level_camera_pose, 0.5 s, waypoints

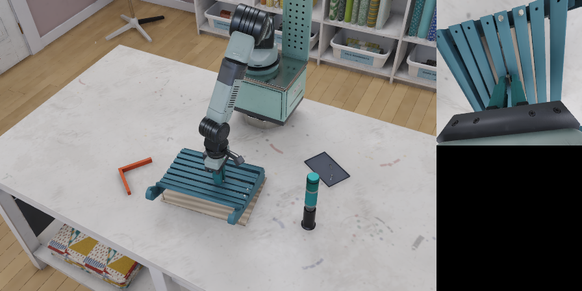R -81 1167 1050, 0 100 0, -42 0 -91, 13. Camera 1272, -5 69 72, 100 7 0
R480792513500600500458500409013

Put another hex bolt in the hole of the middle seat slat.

R481792512
